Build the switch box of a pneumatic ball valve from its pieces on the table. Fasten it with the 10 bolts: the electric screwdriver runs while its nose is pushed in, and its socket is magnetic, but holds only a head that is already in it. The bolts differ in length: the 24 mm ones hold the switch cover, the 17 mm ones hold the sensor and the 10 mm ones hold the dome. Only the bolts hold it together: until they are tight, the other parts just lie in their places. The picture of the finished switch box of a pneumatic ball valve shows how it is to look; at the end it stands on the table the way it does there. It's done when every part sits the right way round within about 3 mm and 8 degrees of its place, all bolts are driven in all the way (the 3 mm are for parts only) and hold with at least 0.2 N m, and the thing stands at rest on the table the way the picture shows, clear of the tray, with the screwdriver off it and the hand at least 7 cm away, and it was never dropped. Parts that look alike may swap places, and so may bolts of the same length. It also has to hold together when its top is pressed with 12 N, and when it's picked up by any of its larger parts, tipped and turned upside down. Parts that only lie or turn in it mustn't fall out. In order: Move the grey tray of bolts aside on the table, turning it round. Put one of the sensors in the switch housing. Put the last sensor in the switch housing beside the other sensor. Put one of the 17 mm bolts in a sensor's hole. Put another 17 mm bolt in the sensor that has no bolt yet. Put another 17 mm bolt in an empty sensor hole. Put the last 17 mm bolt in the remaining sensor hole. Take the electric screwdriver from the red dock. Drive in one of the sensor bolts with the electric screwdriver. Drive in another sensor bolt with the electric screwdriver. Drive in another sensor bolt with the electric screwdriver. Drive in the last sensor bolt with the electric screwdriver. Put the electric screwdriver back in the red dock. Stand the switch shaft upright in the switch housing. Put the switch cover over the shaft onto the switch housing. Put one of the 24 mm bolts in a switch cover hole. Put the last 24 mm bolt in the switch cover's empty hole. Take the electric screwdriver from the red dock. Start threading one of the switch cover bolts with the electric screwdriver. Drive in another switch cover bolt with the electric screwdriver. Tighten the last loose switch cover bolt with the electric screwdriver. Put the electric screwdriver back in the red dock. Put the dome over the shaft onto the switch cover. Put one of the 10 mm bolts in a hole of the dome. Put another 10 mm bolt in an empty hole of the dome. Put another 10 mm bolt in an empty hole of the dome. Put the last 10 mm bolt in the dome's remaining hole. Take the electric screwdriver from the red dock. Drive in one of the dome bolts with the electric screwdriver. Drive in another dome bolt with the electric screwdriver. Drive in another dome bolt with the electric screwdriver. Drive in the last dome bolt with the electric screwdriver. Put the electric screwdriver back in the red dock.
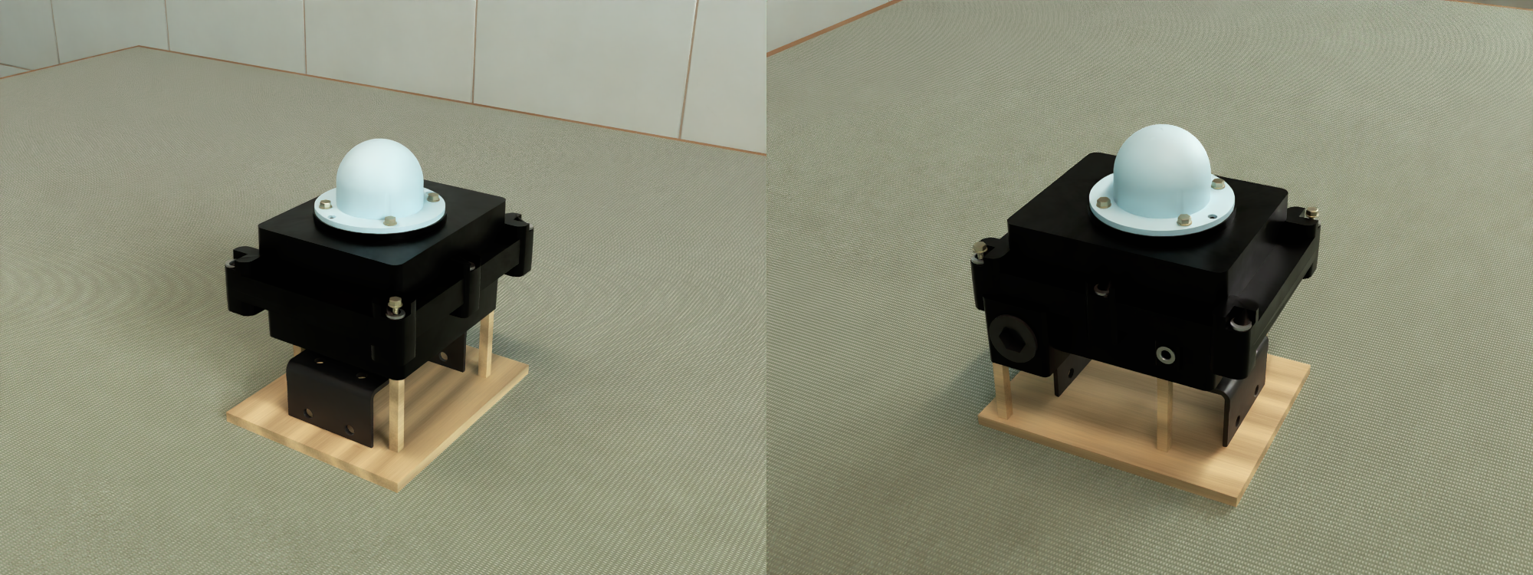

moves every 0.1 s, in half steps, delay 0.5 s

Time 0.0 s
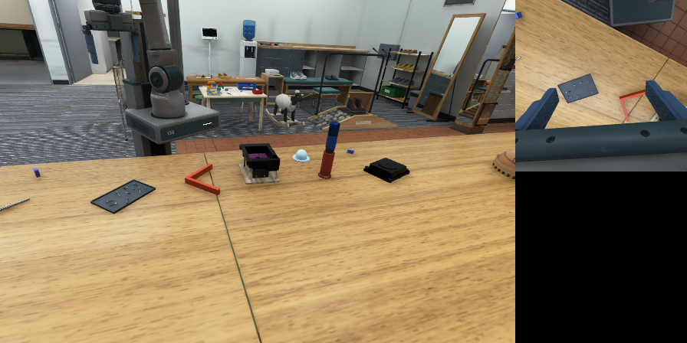C528 R397526465502600501566498575110e393457551

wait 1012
R502506494498504502500
R506512488496510506500
R511524474494522514500
R515538462490534520500
R519554450487546524500
R521562443485552522500
R521566441488554518500
R521566443488554514500
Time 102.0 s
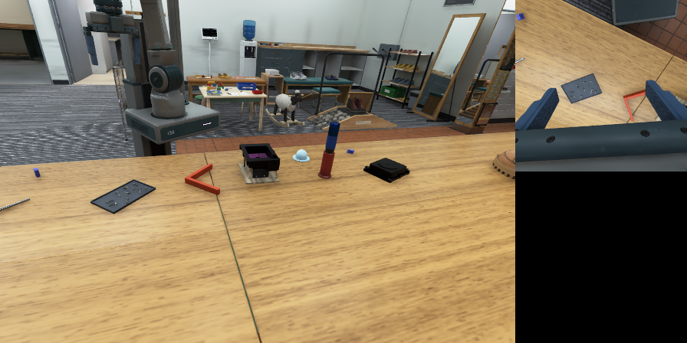C528 R398528463498600498571503570110e397457550

R521566445490554506500
R521568447492552498500
R517572446494552492500
R515576448494550486500
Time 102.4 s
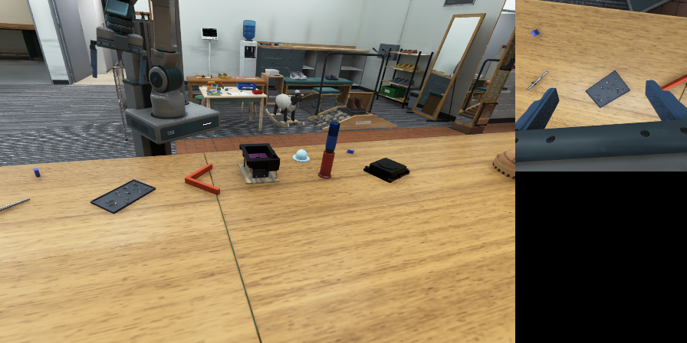C528 R404542450480598494591521536110e419460539

R513580450494546482500
R515582452496542480500e518550424
R515586458496538480500
R515586464496532480500
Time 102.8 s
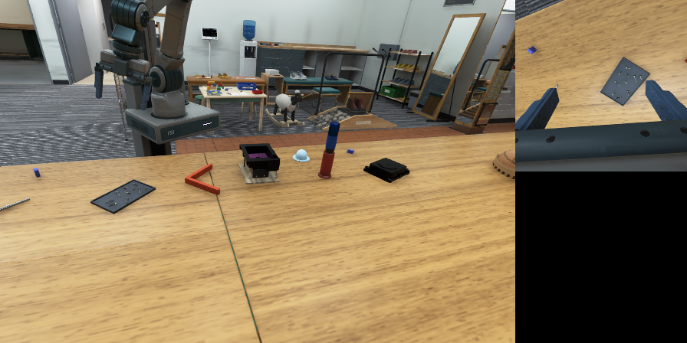C528 R407555440478598497598522504110e437470522

R509584470496526482500
R507578474496520486500
R506562482498514490500
R506540490498508494500
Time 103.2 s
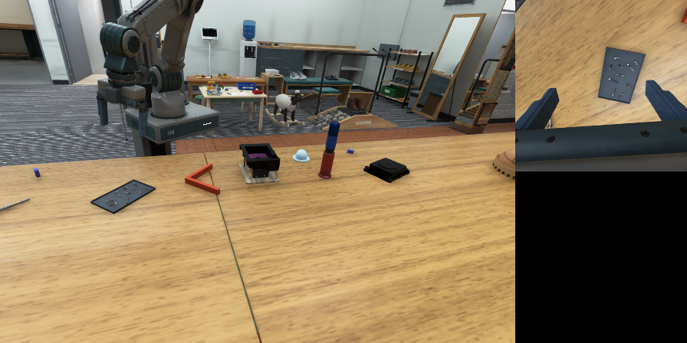C528 R410572430490600499596509473110e441480506

R502520496498504496500
hold
hold
R502498500
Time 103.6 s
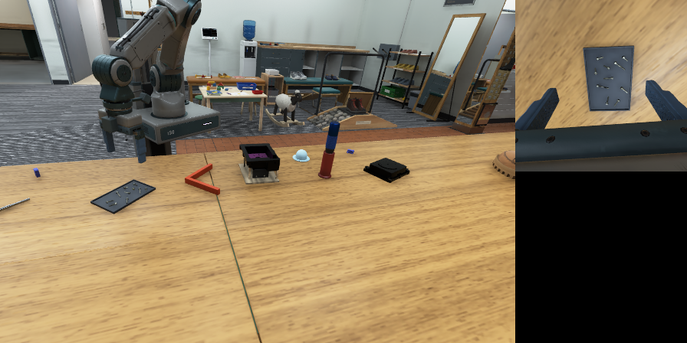C528 R412587425500600499591500458110e440488496

hold
hold
hold
hold
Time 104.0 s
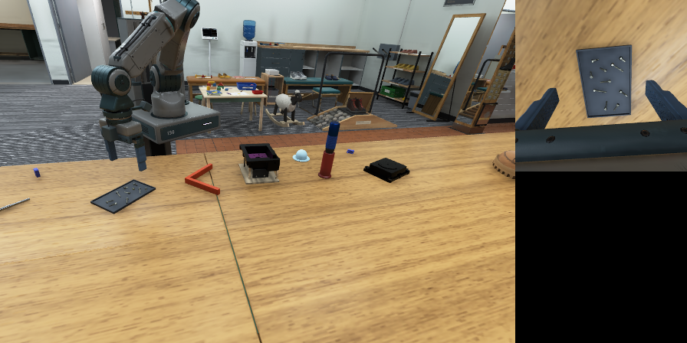C528 R412590424502600498590498456110e439489495

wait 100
R498506498
R498514494
R494532484e505528476
R493546474
R491558468
R491560466
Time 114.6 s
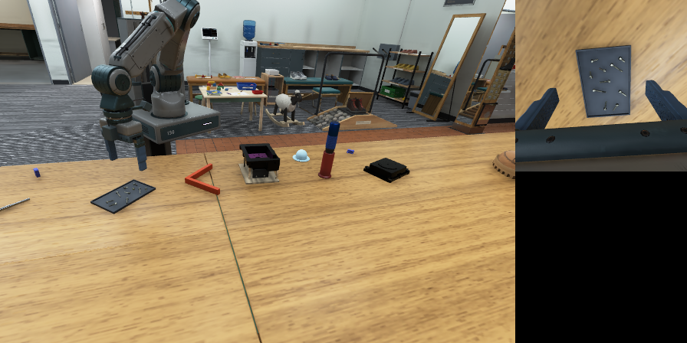C528 R412590424502600498590498457110e439489495

R493556474
R496548482
R498536492
R500526498
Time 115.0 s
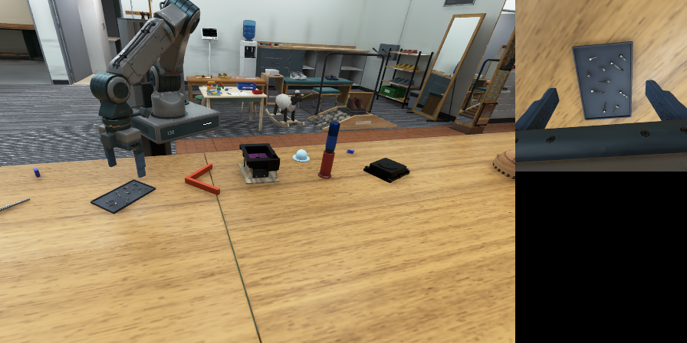C528 R411597420502600498590498457110e440496489

R500518500
R500512502
R500506500
hold
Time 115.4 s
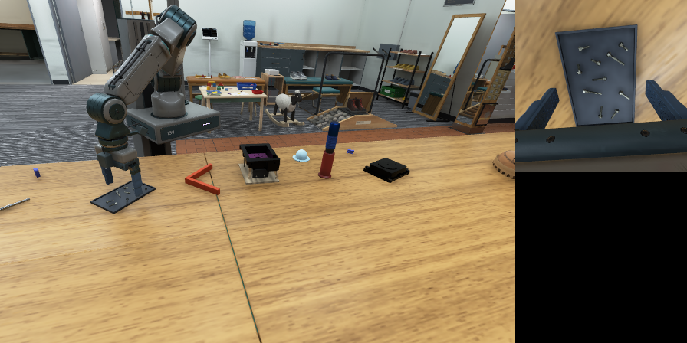C528 R410608415502600498590498457110e438503483

hold
hold
hold
hold
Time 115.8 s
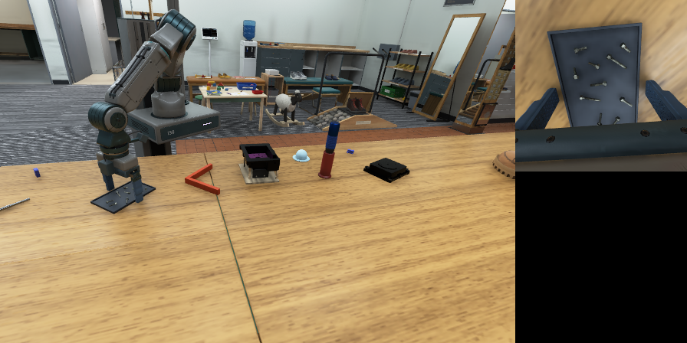C528 R410612415502600498590498457110e438504482

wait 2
R500500502500500500460
R500500502500500500460
R500500500500500500460
R502500500500500500490
R500500500500500500490
R500500500500500500490
hold
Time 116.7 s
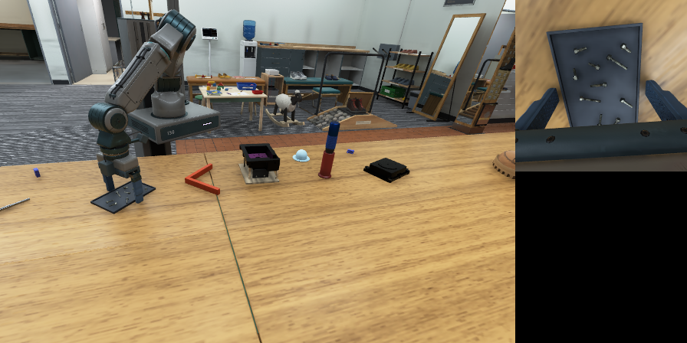C528 R410612416501600498590498457096e438504482

hold
hold
hold
hold
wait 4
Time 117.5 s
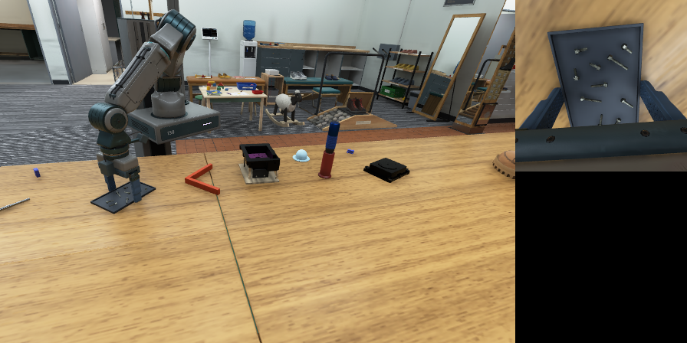C528 R410612415502600498590498457096e438504482

hold
hold
hold
hold
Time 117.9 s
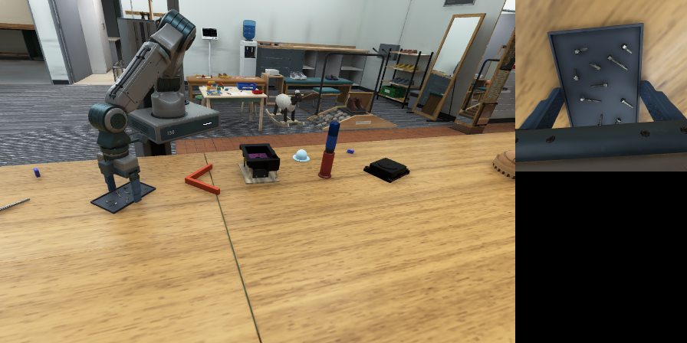C528 R410612415502600498590498457096e438504482

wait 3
R502498500
R502496500
R502494502
R500490502500502500500
R500486504500504500500
R498482504500508500500
R500480506500512500500
R500476510500518500500
R500478516500522500500
R500482518500526500500
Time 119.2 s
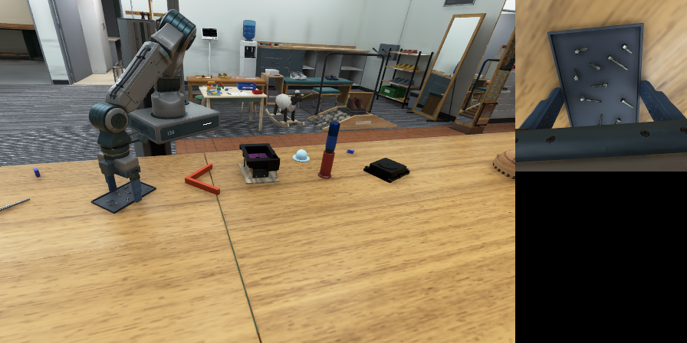C528 R410611416501600498589498455096e438504482

R502488520500528500500
R501490522500532500500e520498512
R499492524500536500500
R499494524500538500500
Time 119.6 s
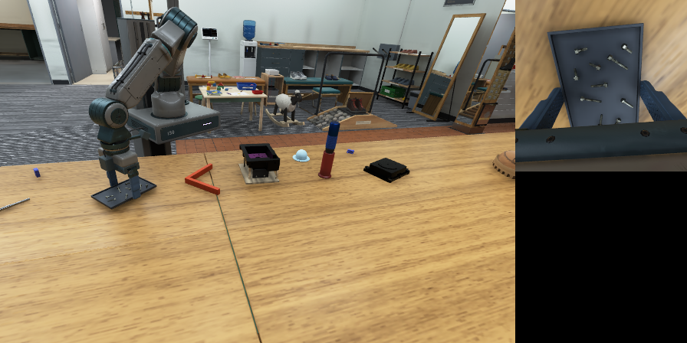C528 R410608418501600498583498445096e440502484

R499494522500536500500
R499494522500536500500
R501496524500536500500
R501494524500538500500
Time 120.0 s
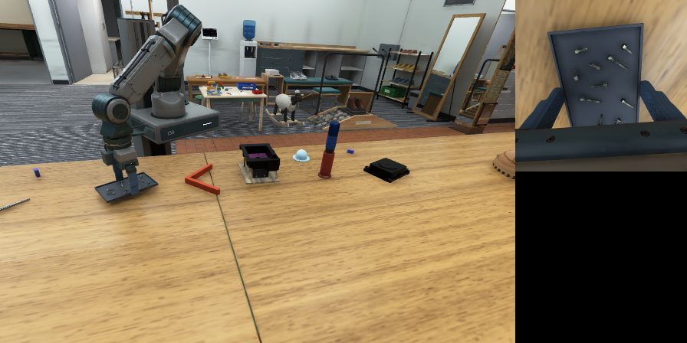C528 R410607422501600498566498425096e443501487

R501494526500538500500
R501494524500536500500
R501496524502536500500
R499494522502536500500
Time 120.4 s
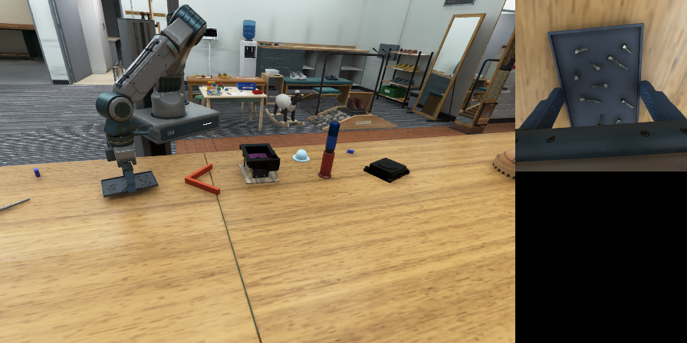C528 R410607426500600498547498412096e446500489

R499494524500536500500
R501494524500536500500
R501494524500536500500e522504515
R501496524500536500500
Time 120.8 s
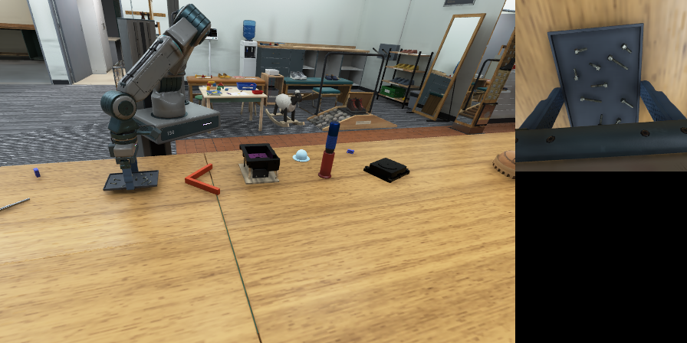C528 R410607430500600498522498403096e449499492

R501494524500538500500
R501494524500538502500
R499494522500536502500
R501496524500536500500
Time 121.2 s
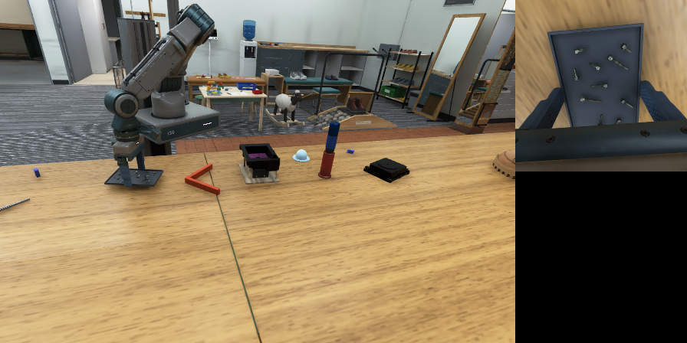C528 R410607435499600498496498400096e452499494

R501494524500536500500
R499494524500538500500
R499494522500536500500
R499496524500536500500
